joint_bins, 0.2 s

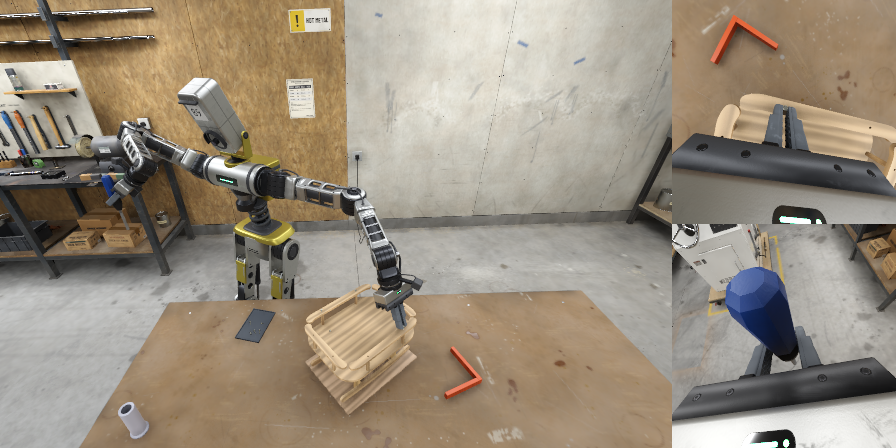R joints 140 46 -122 129 -102 108 -54, 403 -305 438, 43 -67 -60, -84 -54 0, 32. L joints 107 103 -114 60 79 -61 33, 233 797 209, 14 36 -92, 95 -31 3, 6. Torso joints 471. Base. Camera 880 1003 944, -72 -47 -51, -52 85 -4

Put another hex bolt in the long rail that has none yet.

128 128 128 128 128 128 128 51 128 128 128 128 128 128 128 0 128 128 128 128
